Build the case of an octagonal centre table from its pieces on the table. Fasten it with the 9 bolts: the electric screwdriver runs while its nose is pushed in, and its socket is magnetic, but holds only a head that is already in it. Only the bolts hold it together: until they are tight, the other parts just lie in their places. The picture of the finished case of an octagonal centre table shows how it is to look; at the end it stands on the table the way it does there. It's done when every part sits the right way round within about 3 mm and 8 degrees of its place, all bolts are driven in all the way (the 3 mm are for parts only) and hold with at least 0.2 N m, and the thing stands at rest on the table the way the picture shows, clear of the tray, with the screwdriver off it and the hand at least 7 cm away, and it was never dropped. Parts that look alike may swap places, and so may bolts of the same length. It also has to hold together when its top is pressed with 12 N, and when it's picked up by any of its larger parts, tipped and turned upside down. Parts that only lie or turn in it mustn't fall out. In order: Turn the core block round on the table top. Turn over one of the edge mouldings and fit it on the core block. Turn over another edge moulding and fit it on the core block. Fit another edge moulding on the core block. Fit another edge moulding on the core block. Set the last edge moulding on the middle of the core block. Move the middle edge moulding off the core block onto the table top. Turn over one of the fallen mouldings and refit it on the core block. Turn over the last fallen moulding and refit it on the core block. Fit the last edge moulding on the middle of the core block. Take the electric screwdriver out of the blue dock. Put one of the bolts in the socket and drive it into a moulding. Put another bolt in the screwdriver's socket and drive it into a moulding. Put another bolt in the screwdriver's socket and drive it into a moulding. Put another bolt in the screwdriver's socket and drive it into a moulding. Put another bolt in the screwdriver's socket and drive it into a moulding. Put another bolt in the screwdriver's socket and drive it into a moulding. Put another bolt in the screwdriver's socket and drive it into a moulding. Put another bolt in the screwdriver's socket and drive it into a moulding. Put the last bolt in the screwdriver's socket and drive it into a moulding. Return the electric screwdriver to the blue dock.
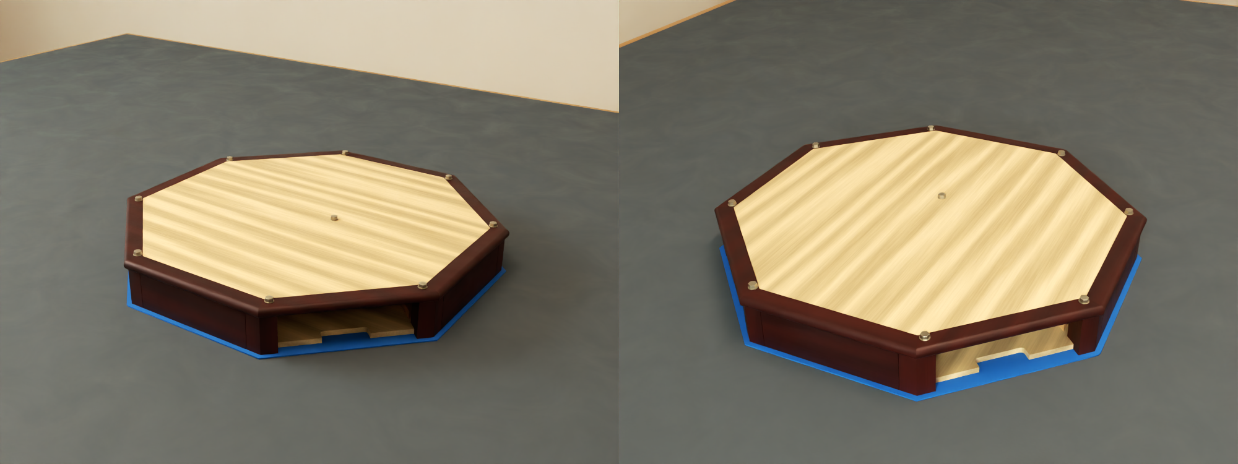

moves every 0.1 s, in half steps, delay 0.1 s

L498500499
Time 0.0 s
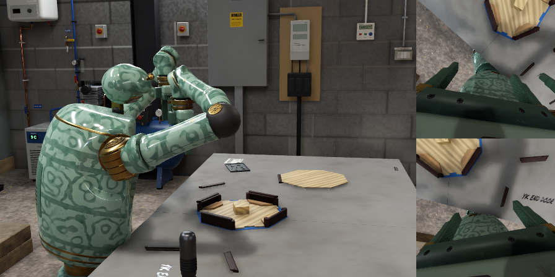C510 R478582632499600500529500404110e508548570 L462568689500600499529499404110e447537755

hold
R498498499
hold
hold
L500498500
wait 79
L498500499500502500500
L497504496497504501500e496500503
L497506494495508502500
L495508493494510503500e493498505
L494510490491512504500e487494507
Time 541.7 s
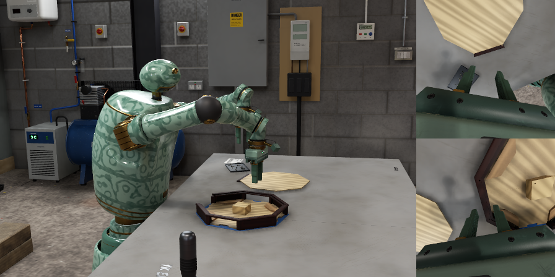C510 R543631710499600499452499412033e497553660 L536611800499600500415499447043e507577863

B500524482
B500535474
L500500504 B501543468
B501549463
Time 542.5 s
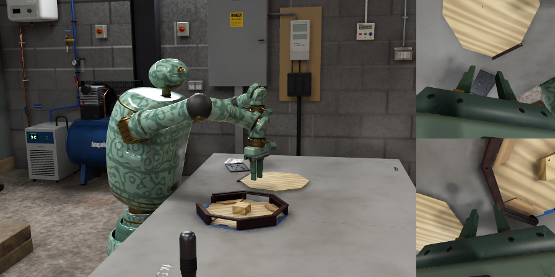C510 R544631722499600499435499424033e489553680 L556611811499600500406499466043e538577878

B501536473
B500526480
B500515489
hold
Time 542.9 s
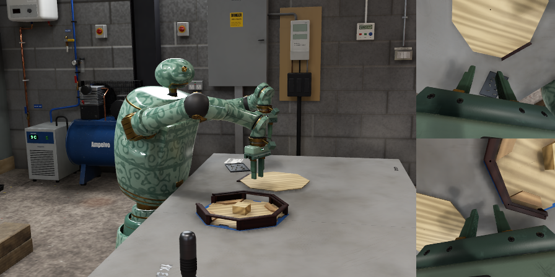C510 R544631725499600499432499427033e487553687 L561611813499600500405499470043e548577881

hold
hold
hold
hold
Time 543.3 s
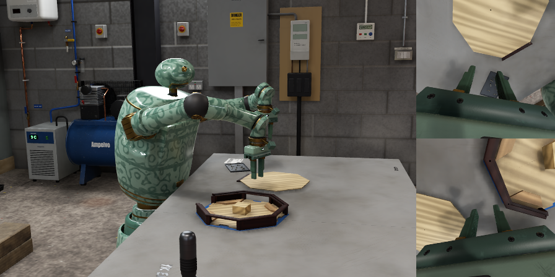C510 R544631725499600500432499427033e487553687 L561611813499600500405499470043e549577881

hold
hold
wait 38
R500498500500500500508
R499498502500494500500
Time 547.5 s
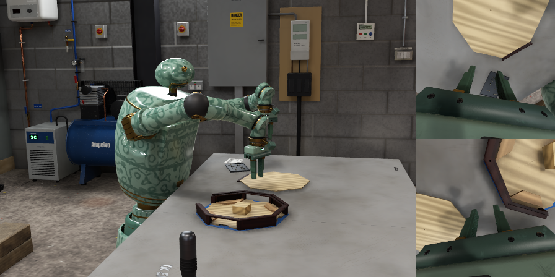C510 R544631725499600500432499427035e487553687 L561611813499600500405499470043e549577881

R501498507500484500500 L500498500500500500497
R504498514500466500500 L504502500500504500500
R507498520500448500500 L511508501500510500500
R507498524500434500500 L522516501500520500500
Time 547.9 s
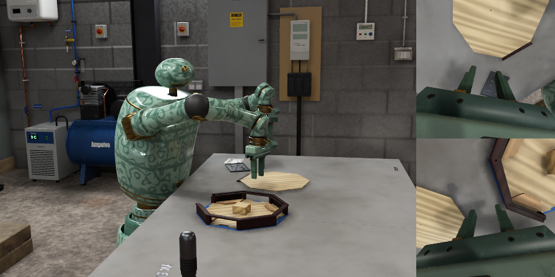C510 R545630727499600500452499412041e489556688 L562612813499600500404499474040e549578881

R507496529500426500500 L534526500500532500500
R507498529500422500500 L547534501500542500500
R509498530500420500500 L556540501499550497500
R509496530500420500500 L561544501499554497500
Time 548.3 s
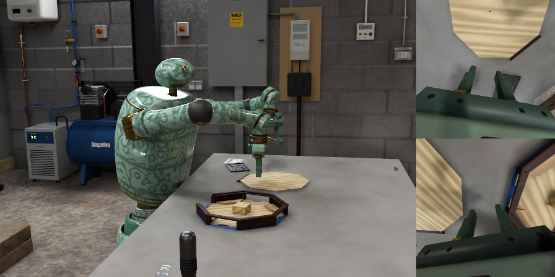C510 R547630733499600499501499400041e492561690 L570618813499600500400499499040e550585879

R506496531500420500500 L560544503499554497500
R506496531500418500500 L552544501499548497500
R507498529500420500500 L541544500501538498500
R506504526500428500500 L528542499501526498500e500542484
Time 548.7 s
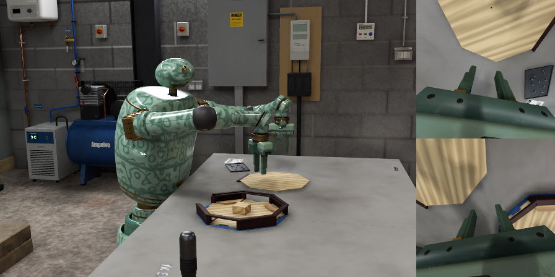C510 R549629739499600500559500419041e495567693 L583628813499600500407499536040e551593874

R506512522500436500500 L516538500499516497500
R505520516500452500500 L507530499
R503524511501472498500 L503518499
R500524504501486498500 L500508500
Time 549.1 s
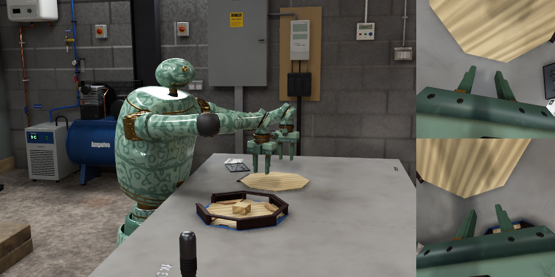C510 R551633744499600500587501451041e497574696 L586636813500600500411500545040e550599873

R499520502 L498502499500500500500
R497512501
hold
R498500499500500500500
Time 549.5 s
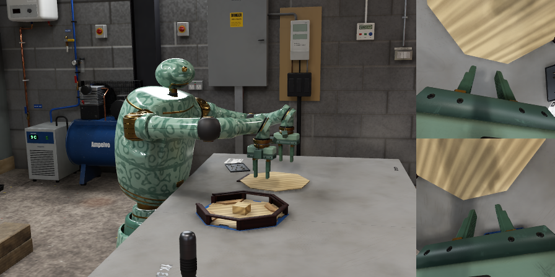C510 R550636744499600500589501455041e497576695 L586636813500600500411500545040e550600873

hold
hold
R499498502
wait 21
R500502500500500500534 L500502500500500500534
R500506500 L500506500
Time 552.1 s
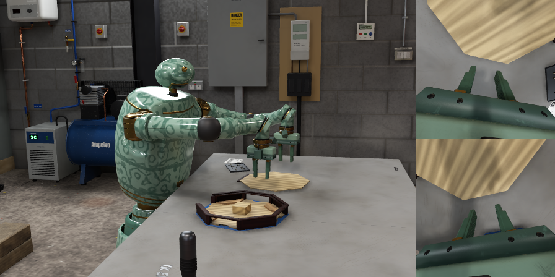C510 R551636744499600500589501455041e497576696 L586636813500600500411500545040e550600873

R501514503 L499514502
R501524503 L499524502
R500532504 L497532501
R503536504 L497536501
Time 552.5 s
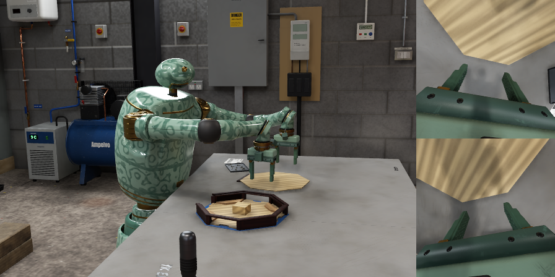C510 R551641744499600500589501455075e498579696 L586641813500600500411500545074e549603873

R503536504 L497536501
R503530504 L498530499
R501522503 L499522497
R499514502 L498516499
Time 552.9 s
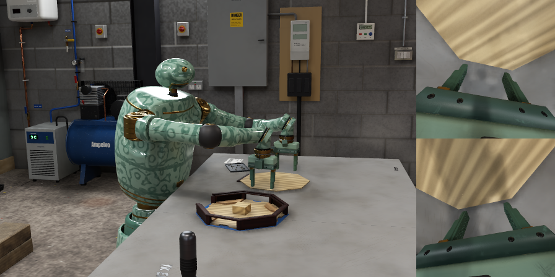C510 R552648745499600500589501455075e498584698 L586648813500600500411500545074e547606873

R499510502 L497512501
R500506500 L498506499
R500504500 L498502499
hold
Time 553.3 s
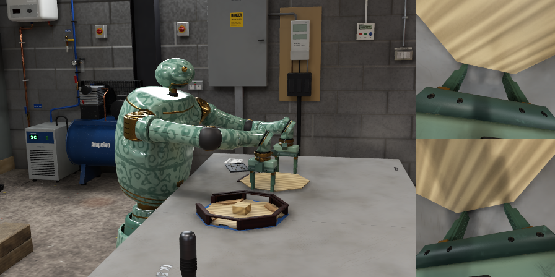C510 R552651745499600500589501455075e498585698 L586651813500600500411500545074e547607873

hold
hold
hold
hold
R498498499
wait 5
R499498502
R502498505 L497500496
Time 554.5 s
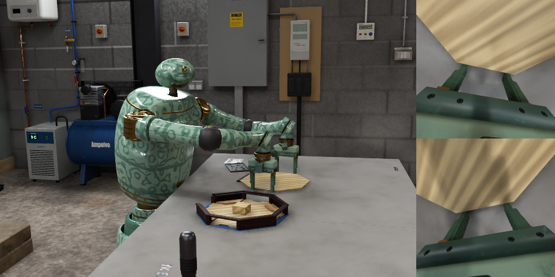C510 R552650746499600500589501455075e498585698 L586651813500600500411500545074e547607873

R505498512 L494500490
R506500515 L492498486
R507500517 L491498484
hold
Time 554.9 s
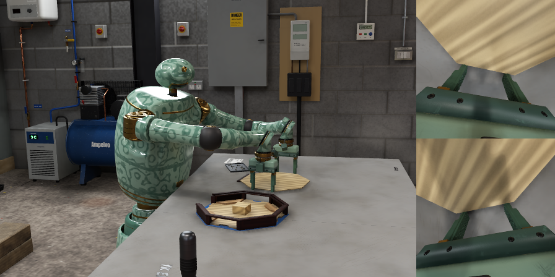C510 R552650746498600498589501455075e499585700 L586651813501600502411500545074e547607872

hold
hold
hold
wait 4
Le505482503
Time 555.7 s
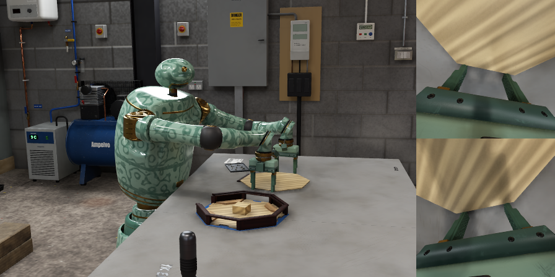C510 R552650746498600498589501455075e499585700 L586651813501600503411500545074e547607872

R505498516
R505496516 L489496483
R502492517 L489492483
R502486517 L489486483
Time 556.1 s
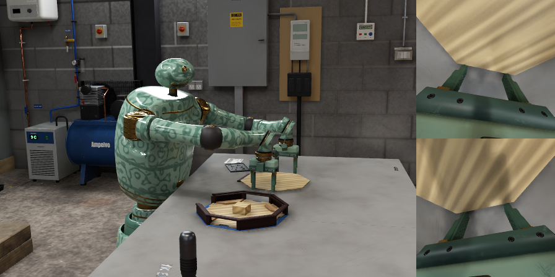C510 R552650746498600497589501455075e499584700 L586650813502600503411500545074e548604873

R502478517 L489480483
R502474517 L489476483
R501470519 L489472483
R503464520 L489466483
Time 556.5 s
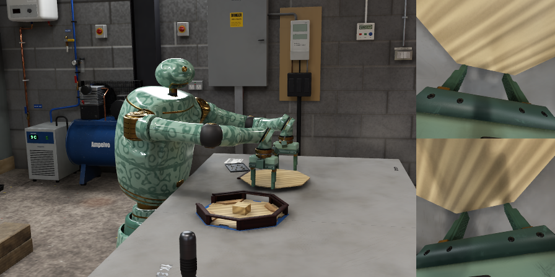C510 R552646745498600497589500455075e499582700 L586645813502600503411500545074e549602873

R503462520 L488464484
R502464517 L488468484
R502468517 L488472484
R503474515 L487476482
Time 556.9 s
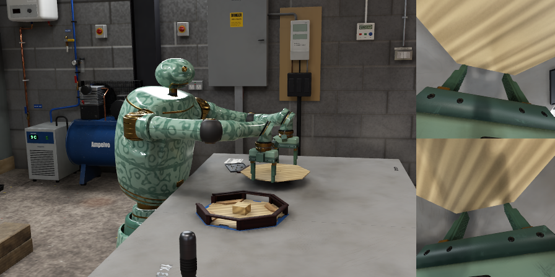C510 R552639746498600497589500455075e499577699 L586639813502600502411500545074e550598873

R502480517 L489482483
R502486517 L489488483
R504490518 L489492483
L489494483
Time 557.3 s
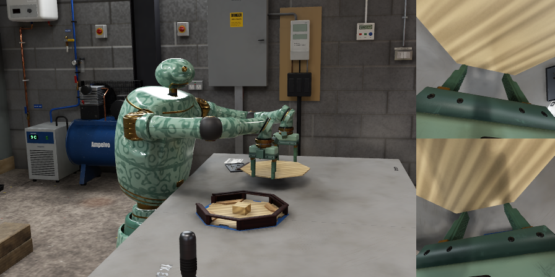C510 R553636745498600497589500455075e499576699 L586636813502600503411500545074e551597873

hold
hold
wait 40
B500499500
B500493500
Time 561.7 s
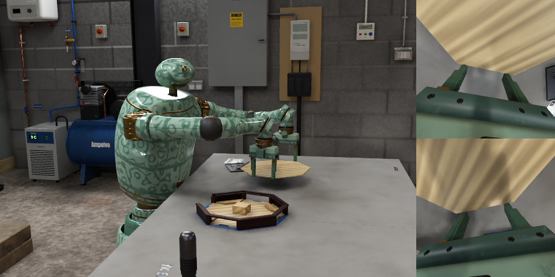C510 R553636745498600497589500455075e499576699 L586636813502600503411500545074e551596873

B501482500
B501471500
R500496513 B501461500
B501452500
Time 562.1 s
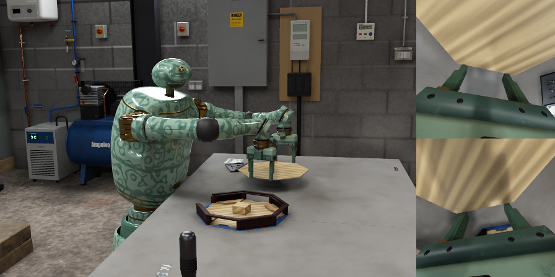C510 R547636735498600497589500455075e494576689 L581636802502600502411500545074e545596862

B502445500
B502439500
B502436499
B502434499
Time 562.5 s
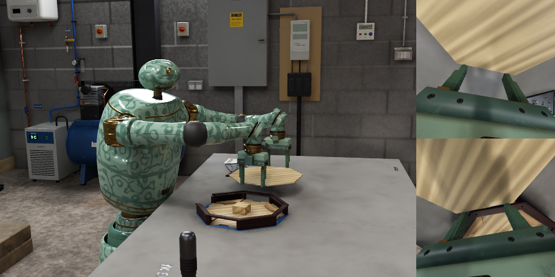C510 R536636711498600497589500455075e482576665 L569636779502600502411500545074e534596839

B502436500
B502439500
B502443500
B501451500
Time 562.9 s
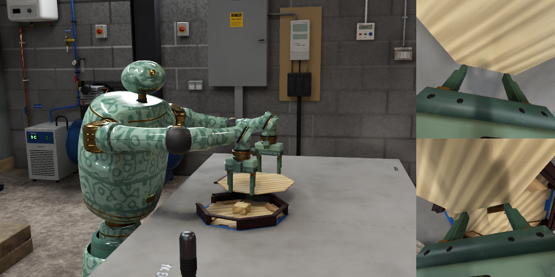C510 R524636687498600497589500455075e470576641 L558636754502600503411500545074e522596815

B501459499
B501469499
B501480500
B500491500
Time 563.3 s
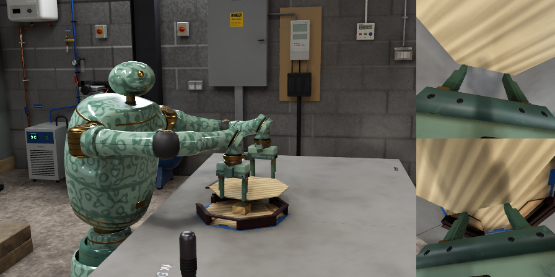C510 R518636674498600498589500455075e464576628 L551636741502600503411500545074e516596802

hold
hold
hold
hold
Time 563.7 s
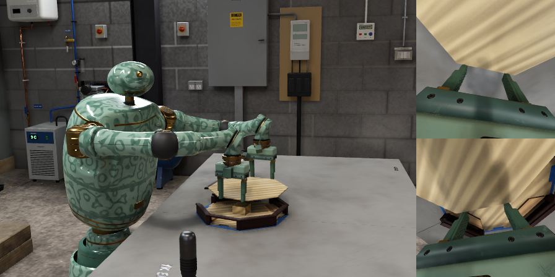C510 R517636674498600497589500455075e464576628 L551636741502600503411500545074e516596801

hold
hold
hold
hold
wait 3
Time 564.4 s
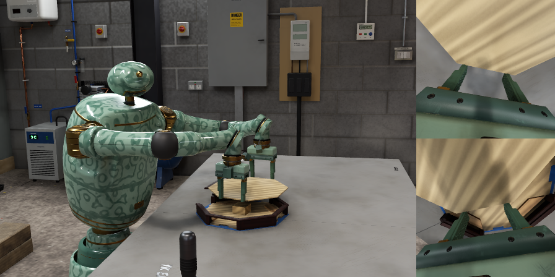C510 R517636674498600497589500455075e464576628 L551636741502600503411500545074e516596801

R502496517
R500496513 L486498479
R499496506 L485498474
R496496498 L482498465494502503500
R495494493 L482498458
R492494485505502498500 L479496450
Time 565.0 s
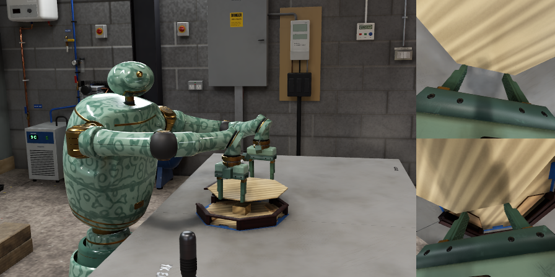C510 R516636671498600497589500455075e462576625 L550636738502600502411500545074e517597799

R491494479 L479496443
R488494475 L478496440
R489496474506502497500 L477496437493504505500
R489496474 L479498438
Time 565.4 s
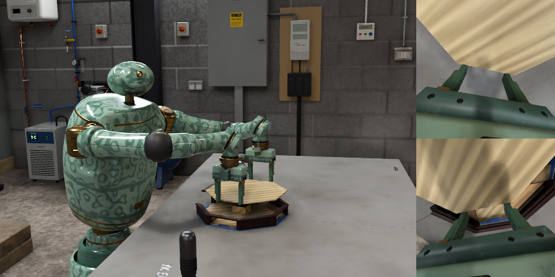C510 R514636662498600497589500454075e458575617 L548636729502600503411500546074e520597792

R488496475505502498500 L478500440
R490496476 L477498442
R492496477 L476496444
R493498483 L477498446
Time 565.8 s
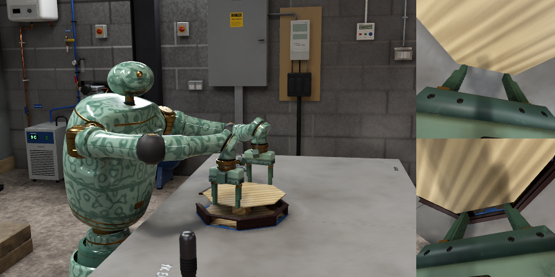C510 R511636653498600497588500453075e454576611 L546636720501600502412500547074e522597784

R494500490505502498500 L478500452494502503500
R496504498 L480504462
R497506505 L483508468
R501506512 L484508475
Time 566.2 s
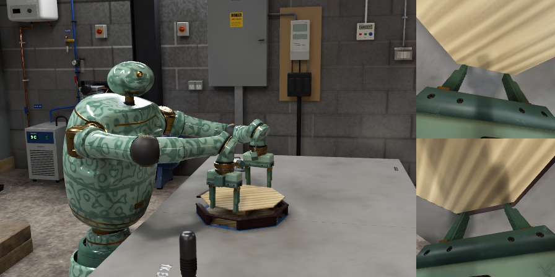C510 R510637648498600496588500453075e451577608 L545638714501600503412500547074e523598780

R503506515 L485506481
R504502518 L486504483
R503500520
hold
